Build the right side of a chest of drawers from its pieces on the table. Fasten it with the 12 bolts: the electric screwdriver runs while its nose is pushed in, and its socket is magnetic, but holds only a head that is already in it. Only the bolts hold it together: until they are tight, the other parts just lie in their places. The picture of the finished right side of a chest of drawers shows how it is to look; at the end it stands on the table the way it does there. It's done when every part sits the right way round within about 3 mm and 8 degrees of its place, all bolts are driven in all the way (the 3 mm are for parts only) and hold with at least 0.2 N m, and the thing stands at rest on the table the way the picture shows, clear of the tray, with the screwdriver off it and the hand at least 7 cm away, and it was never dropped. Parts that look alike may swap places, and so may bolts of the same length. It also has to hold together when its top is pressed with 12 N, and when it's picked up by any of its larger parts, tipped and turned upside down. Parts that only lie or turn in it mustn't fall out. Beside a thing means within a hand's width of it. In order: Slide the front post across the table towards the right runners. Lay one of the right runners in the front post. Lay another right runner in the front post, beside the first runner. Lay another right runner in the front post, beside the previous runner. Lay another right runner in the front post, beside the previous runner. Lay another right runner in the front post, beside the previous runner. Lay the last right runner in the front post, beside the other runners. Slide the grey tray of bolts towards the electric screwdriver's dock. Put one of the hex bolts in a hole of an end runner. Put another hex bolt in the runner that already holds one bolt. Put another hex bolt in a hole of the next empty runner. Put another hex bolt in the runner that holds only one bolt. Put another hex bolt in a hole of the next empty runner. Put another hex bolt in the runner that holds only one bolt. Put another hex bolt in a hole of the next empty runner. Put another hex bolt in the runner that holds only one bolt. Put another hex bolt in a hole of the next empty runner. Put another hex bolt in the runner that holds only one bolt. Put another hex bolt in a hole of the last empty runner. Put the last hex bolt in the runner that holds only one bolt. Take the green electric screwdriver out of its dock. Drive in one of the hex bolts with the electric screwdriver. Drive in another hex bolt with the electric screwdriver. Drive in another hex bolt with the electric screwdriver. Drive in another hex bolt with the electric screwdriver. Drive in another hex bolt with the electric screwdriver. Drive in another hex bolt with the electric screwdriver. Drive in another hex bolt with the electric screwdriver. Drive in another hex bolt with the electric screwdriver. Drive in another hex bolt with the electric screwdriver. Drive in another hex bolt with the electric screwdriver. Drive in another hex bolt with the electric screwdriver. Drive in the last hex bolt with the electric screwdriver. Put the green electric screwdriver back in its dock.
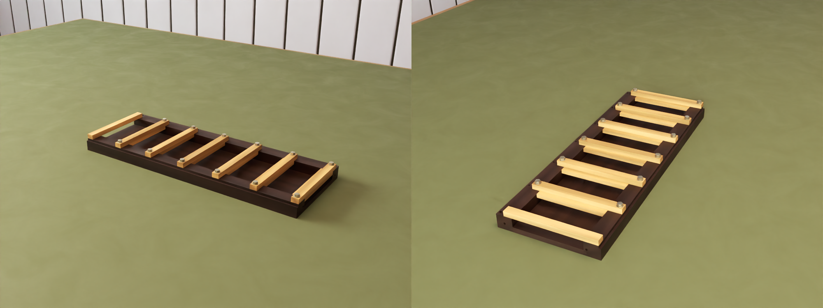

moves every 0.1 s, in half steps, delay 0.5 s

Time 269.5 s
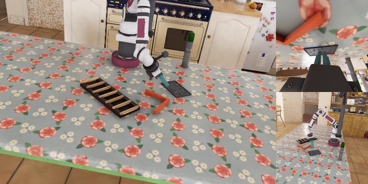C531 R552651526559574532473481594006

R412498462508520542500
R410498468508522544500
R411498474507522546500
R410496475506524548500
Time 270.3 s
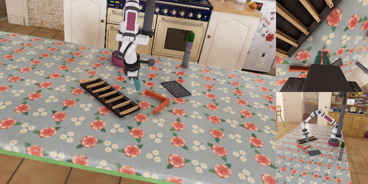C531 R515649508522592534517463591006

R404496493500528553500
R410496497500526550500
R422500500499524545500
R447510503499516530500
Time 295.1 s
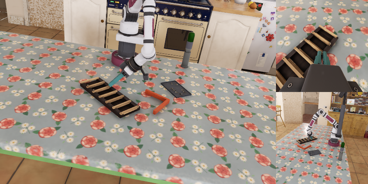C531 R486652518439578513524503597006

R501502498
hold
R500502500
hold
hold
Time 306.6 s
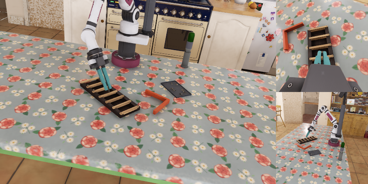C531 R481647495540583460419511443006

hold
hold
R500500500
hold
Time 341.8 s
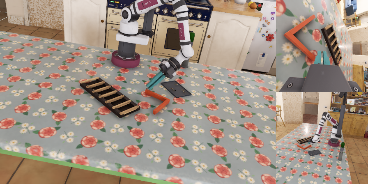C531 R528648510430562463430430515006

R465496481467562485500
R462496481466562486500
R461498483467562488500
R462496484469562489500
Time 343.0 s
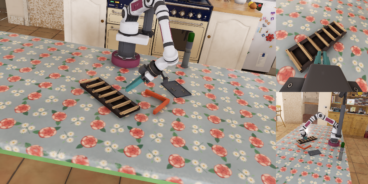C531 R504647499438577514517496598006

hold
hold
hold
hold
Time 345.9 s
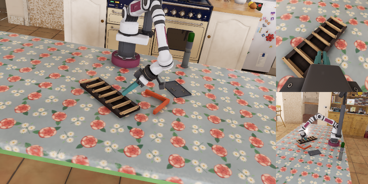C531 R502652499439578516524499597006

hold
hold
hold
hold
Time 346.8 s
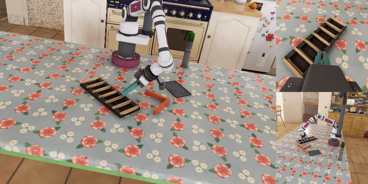C531 R502652499439577516524499597006

hold
hold
hold
hold
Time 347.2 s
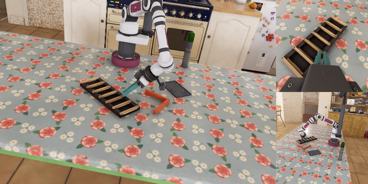C531 R502652499439578516524499597006

R500502500
hold
R500500500
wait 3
R500502500
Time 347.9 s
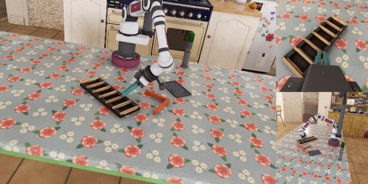C531 R502652499439578516524499597006

hold
R500504500
R500506500
hold
R500504500
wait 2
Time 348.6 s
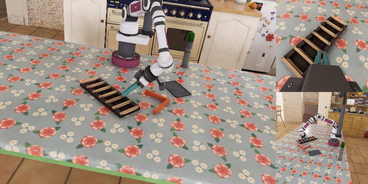C531 R502653499439578516524499597006

hold
hold
hold
hold
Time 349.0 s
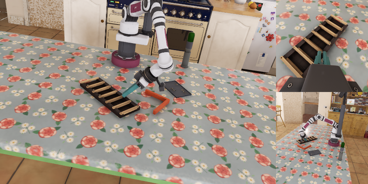C531 R503654499439578516524499597006

hold
hold
R500502500500500500506
hold
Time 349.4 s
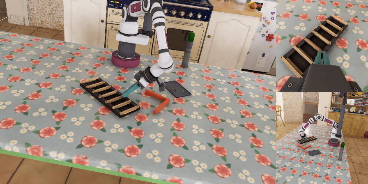C531 R503654499439578516524499597006

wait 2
R500496500
R498492499
R500482500
R502470501
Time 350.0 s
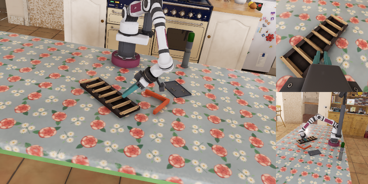C531 R503654499439578516524499597012

R511466505501498496500
R527470511501494491500
R550480519503490485503
R572496525503486478500
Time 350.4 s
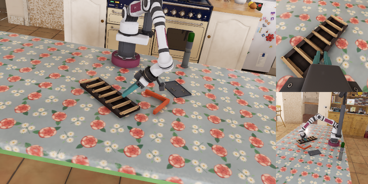C531 R502652499439578516524499597012

R582506532501484474497
R586508537502484472500
R586510537502484472500
R586510537500486471500
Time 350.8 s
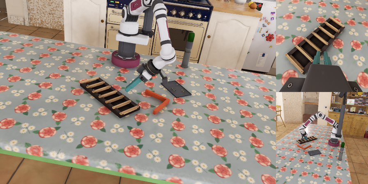C531 R509646502444582513519497598013

R587512540500488471500
R588512541500488471500
R588512541500488471503
R587514542499490473500
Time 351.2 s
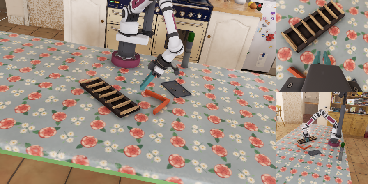C531 R527647509459591508505494600010

R587512542499492473500
R585512543499492473496
R573514538499492477500
R556518531498494482500
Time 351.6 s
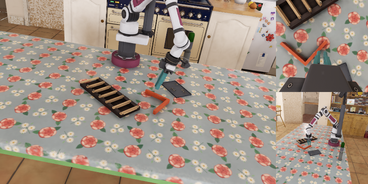C531 R546650518478597504494495600010

R539518521499496487504
R519518511500498493500
R507512504
R502506501
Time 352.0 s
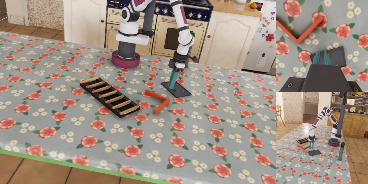C531 R564653527495600501487498599013

hold
R500500500
hold
hold
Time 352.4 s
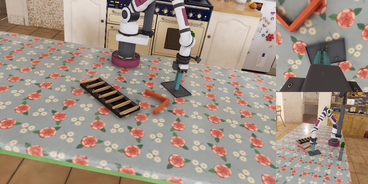C531 R569656530500600500485500599007

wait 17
R500502500500498500500
R500506500500494500500
R502510501500490500500
R502512501500492500500
R500510500500496500500
R500506500
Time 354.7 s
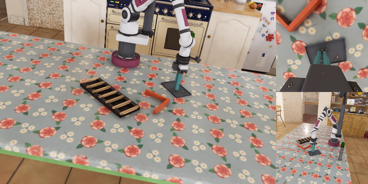C531 R569656530501600501485500599007

R500504500500498500497
hold
hold
hold
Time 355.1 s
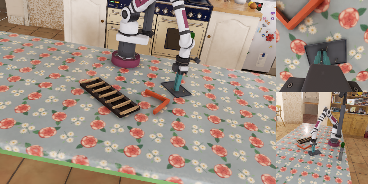C531 R569659530500600501479499598007

hold
hold
hold
hold
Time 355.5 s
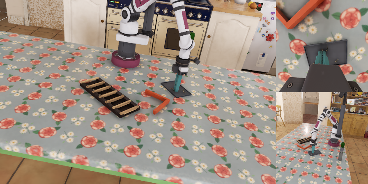C531 R569659530500600501478499598002

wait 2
R500500500
R500494500
R504488498500504500500
R508488491500508500500
R512494486500508500500
R510504490500506500500
R506510495498504499500
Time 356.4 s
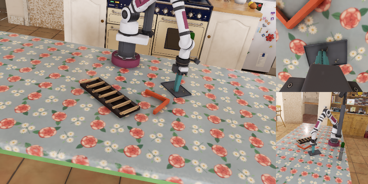C531 R569659530500600501478499598002

R502510497
R501508498
hold
hold
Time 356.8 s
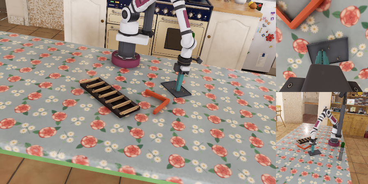C531 R571658528500600501483499599002

hold
hold
hold
R500500500500500500507
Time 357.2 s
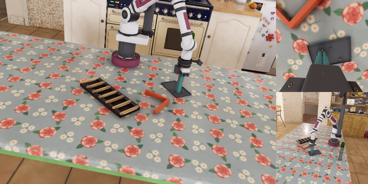C531 R572659528501600500484500599002

hold
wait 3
R500494500
R500488500
R500480500505500496500
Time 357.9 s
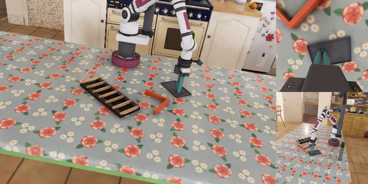C531 R572659528501600500484500599008

R500476500508498491500
R497482501515498481500
R496490499521498473503
R496496499522496467500
R497498498520498460504
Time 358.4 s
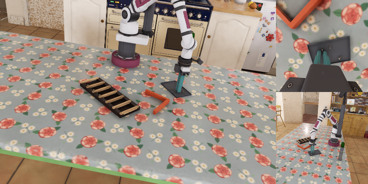C531 R572657528502600501484499599008

R498498499515500457500
R498500499509502455500
R497500498504506455500
R497500498498508457500
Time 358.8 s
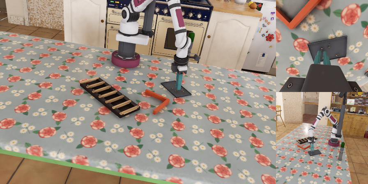C531 R571654528520597515481488597011

R498502499491510463500
R497504501490510469500
R497506501490508479500
R498508499492504490500
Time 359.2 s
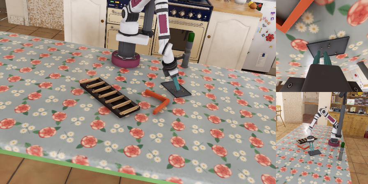C531 R570654528551583522479487597012

hold
R500502500
hold
hold
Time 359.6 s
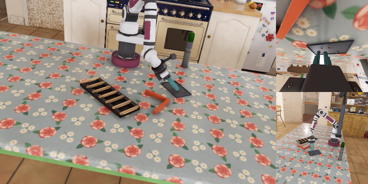C531 R570655528570570513484498599012

hold
hold
hold
hold
hold
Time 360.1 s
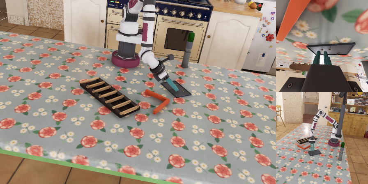C531 R570655528571569512484499599012

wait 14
R500504500
R501508498
R501510498
R500510500
R500508500
R500504500500498500497
hold
R500502500500500500500
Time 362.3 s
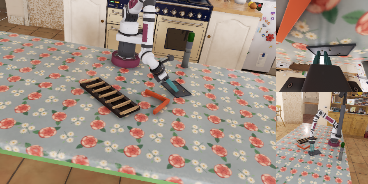C531 R570657527571569512484499599012

R500502500500500500497
hold
hold
hold
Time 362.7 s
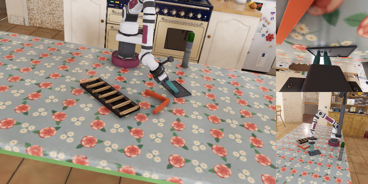C531 R570658527571569512483499599008

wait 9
R499500502
R499492502
R495482497497498501500
R482474490488494499500
R466472482476486500500
R445480470463478501500
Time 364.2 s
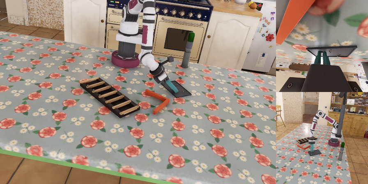C531 R570658527571569512483499599006

R429488462454472503500
R420492458449468504500
R415494457447466507500
R417496455446464512500
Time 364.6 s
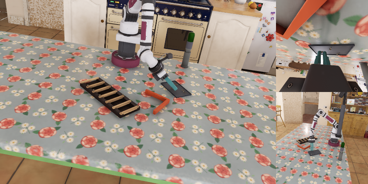C531 R566653525571570509478509597006

R417496455447464515500
R417496455447462517500
R417496458447462517500
R414494459448460520500
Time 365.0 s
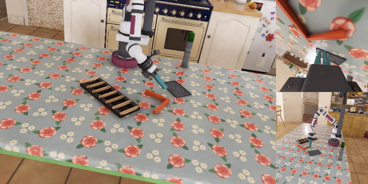C531 R549650516568573499457542580006

R414494459450460524500
R416496460450460527500
R416496460452458528500
R418494461455458530500
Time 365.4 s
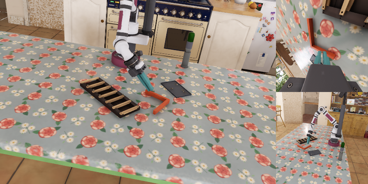C531 R530649506562577487433561542006

R419494462456458533500
R419494462458456534500
R421498463460456533500
R427500465463460533500
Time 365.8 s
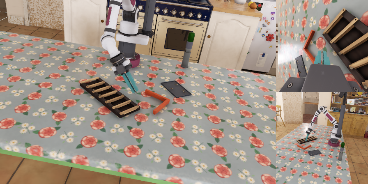C531 R512648498554580476417555495006

R436504469470466530500
R456512480480476523500
R475518488488486514500
R490516493
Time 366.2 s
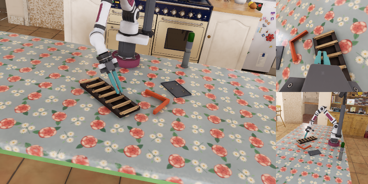C531 R494647489545583466416526453006

R497512498
R500506500
hold
hold
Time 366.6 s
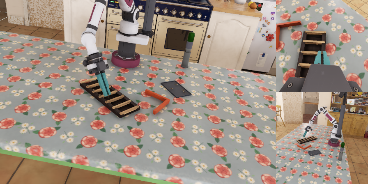C531 R485649485539584461425504434006

hold
hold
hold
hold
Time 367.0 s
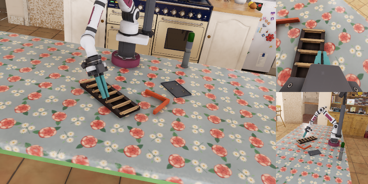C531 R484650484538584461425503434006

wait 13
R501502498
R501506496
R501508496
R501508498
R500506500
R500506500
hold
hold
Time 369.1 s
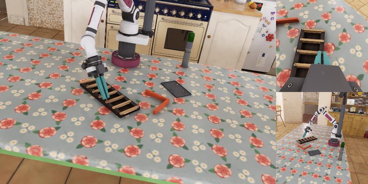C531 R484651484538584461425503434006

hold
hold
hold
hold
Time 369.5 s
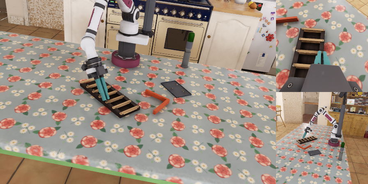C531 R484653484538584461425503434006

R499502502
R499504502
R500506500
R500506500
R500504500
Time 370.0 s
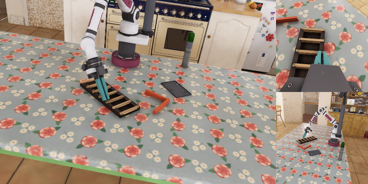C531 R484653484538584461425503434006

hold
R500502500
hold
hold
